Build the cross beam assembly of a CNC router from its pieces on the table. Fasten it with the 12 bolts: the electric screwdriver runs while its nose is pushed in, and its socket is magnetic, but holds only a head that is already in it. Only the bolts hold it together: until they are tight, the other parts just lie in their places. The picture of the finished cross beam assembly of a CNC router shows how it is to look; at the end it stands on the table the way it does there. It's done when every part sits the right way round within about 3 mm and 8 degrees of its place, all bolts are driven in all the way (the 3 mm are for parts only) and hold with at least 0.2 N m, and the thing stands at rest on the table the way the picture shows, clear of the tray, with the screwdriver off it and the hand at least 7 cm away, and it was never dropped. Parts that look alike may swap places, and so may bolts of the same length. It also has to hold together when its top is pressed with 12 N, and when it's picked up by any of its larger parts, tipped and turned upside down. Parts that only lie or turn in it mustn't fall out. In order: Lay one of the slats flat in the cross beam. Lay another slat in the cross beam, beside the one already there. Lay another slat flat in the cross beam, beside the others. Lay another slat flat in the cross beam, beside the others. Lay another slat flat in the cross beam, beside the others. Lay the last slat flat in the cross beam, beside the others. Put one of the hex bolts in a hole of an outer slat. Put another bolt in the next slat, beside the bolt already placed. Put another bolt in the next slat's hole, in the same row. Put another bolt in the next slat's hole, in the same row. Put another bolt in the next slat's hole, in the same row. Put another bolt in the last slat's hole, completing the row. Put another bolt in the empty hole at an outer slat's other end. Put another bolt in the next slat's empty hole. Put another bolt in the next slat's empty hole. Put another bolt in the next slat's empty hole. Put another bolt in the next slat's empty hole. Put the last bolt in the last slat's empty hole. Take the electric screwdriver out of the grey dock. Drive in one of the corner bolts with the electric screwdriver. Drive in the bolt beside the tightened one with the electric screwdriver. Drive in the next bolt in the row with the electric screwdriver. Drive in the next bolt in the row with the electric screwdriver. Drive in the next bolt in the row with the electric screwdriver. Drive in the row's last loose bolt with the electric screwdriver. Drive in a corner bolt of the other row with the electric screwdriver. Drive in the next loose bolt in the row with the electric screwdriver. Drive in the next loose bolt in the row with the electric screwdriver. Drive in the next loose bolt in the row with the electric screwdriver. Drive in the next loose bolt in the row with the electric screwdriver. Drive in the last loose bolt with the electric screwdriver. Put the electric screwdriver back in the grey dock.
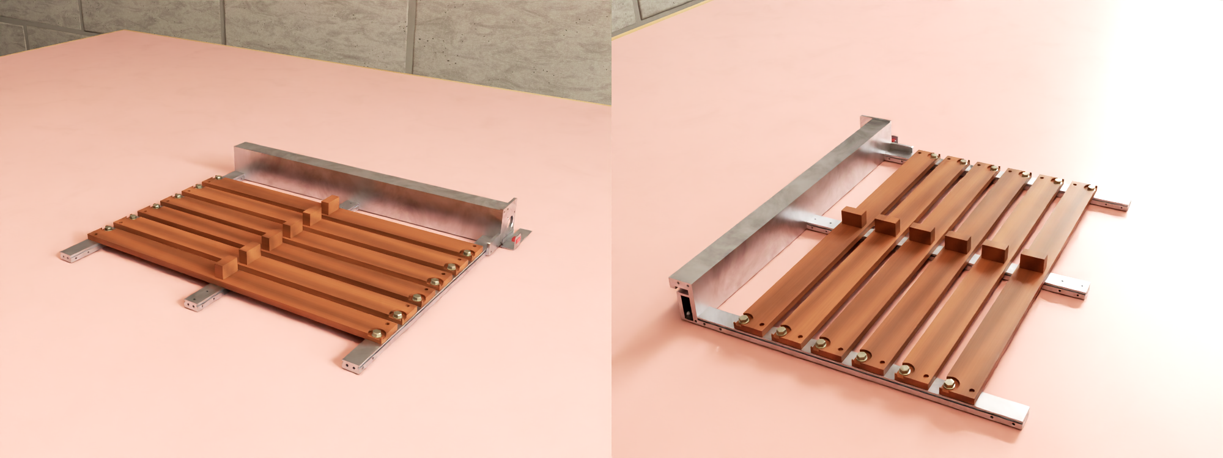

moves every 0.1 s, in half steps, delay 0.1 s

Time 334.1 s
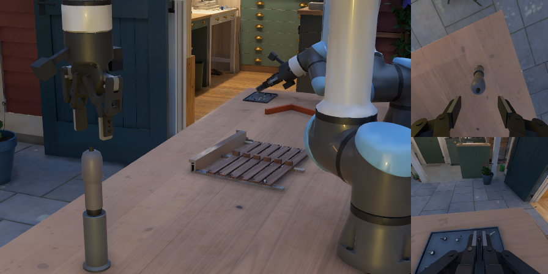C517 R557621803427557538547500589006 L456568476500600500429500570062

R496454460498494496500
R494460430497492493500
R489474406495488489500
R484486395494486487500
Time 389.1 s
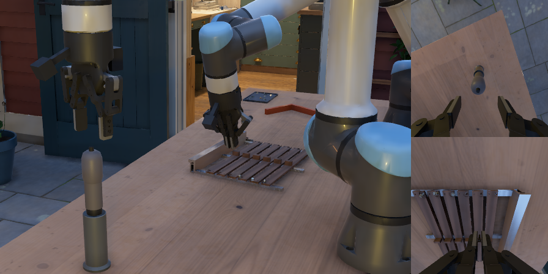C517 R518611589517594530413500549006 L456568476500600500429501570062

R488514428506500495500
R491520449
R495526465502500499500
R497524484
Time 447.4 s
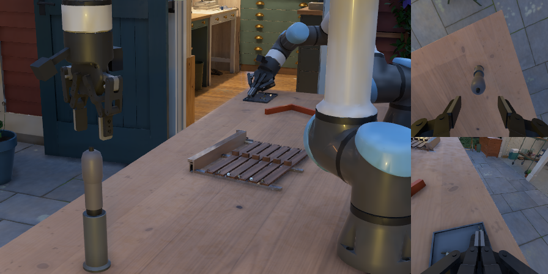C517 R547624789447565446422488562001 L456568476500600500429500570062

R497486499500494500510
R496488495501486502500
R495490494499480503500
R494490492499478503500
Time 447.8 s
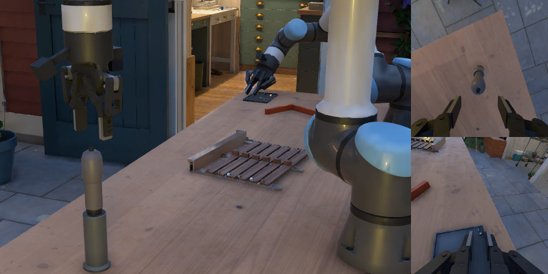C517 R547621789450565442418487556021 L456568476500600500429500570062

R493488494499476503500
R491488495499476503500
R494494496499482503500
hold
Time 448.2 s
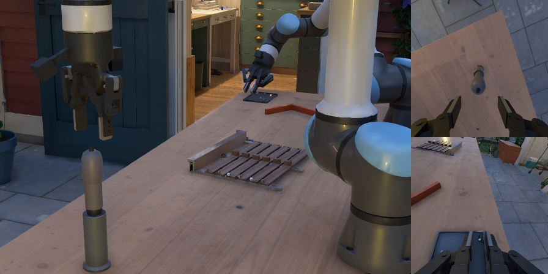C517 R545619787459563434410485541021 L456568476500600500429500570062

R500500500500498500500
L500500500
hold
hold
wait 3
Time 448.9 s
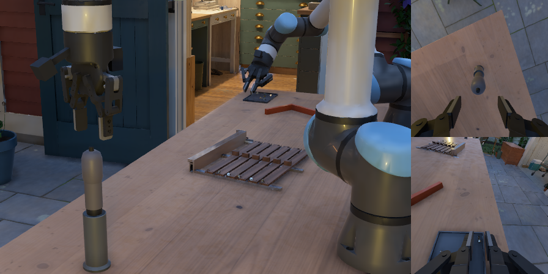C517 R545619787460563434410485540021 L456568476500600500429500570062

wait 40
R500502500500500500490
R499506498501500502500
R499508498
R497510499502498504500
R497510499
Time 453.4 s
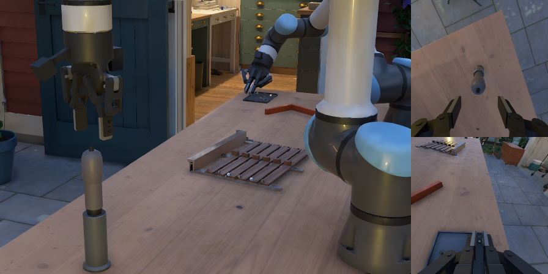C517 R545620787460563434410484540010 L456568476500600500429500570062

R498510496500500504500
R498508496
R497508499
R497506499
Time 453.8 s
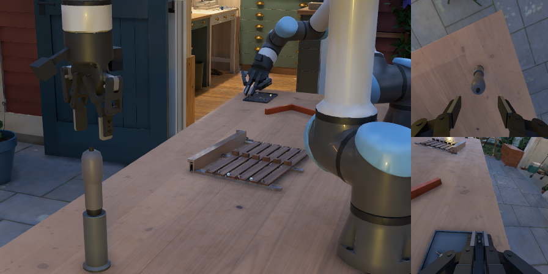C517 R544622786458562434410482539011 L456568476500600500429500570062

R500506500
R500506500
hold
R499502498
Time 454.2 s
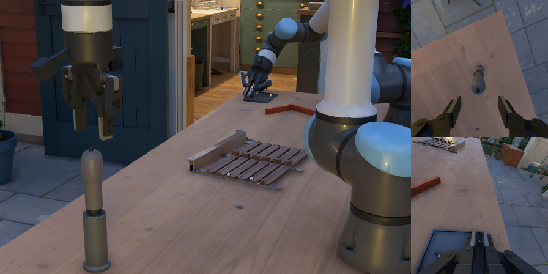C517 R544624786458562434410482539011 L456568476500600500429500570062

R501500497
R505500497
R505500497
R505500497
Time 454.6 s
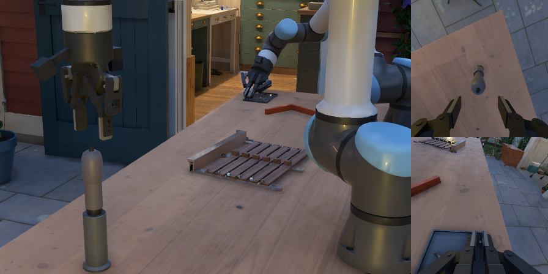C517 R544624786458562434410482539011 L456568476500600500429500570062

R505498497
R505498497
R505500497
hold
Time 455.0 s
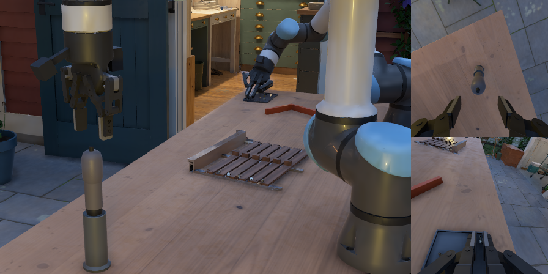C517 R546623785458562434410481540010 L456568476500600500429500570062

R504500498
R503500496
R503500496
R503500496
